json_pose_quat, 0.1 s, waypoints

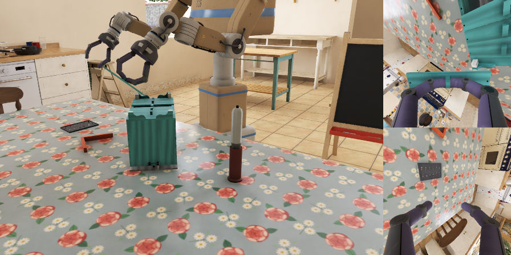R 551 -296 297, 66 4 -75, 73 18 66, 58, tips 0 -38 146, 0 37 147. L 598 277 298, 67 -5 -74, -55 64 -54, 3, tips 0 12 130, 0 -8 130. Base. Camera 918 1269 494, -47 -82 -33, -86 50 -1
{"right": {"position": [0.551, -0.296, 0.297], "rotation": [0.259, 0.593, 0.722, 0.244], "gripper": 0.058, "thumb": [0.000, -0.038, 0.146], "index": [0.000, 0.037, 0.147]}, "left": {"position": [0.598, 0.277, 0.298], "rotation": [0.316, -0.389, 0.848, -0.173], "gripper": 0.003, "thumb": [0.000, 0.012, 0.130], "index": [0.000, -0.008, 0.130]}, "base": [0.000, 0.000, 0.000]}

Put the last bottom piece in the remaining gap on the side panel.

{"right": {"position": [0.551, -0.297, 0.297], "rotation": [0.260, 0.592, 0.723, 0.242], "gripper": 0.059, "thumb": [0.000, -0.039, 0.146], "index": [0.000, 0.038, 0.147]}, "left": {"position": [0.584, 0.269, 0.280], "rotation": [0.256, -0.420, 0.858, -0.147], "gripper": 0.000, "thumb": [0.000, 0.007, 0.127], "index": [0.000, -0.001, 0.126]}}
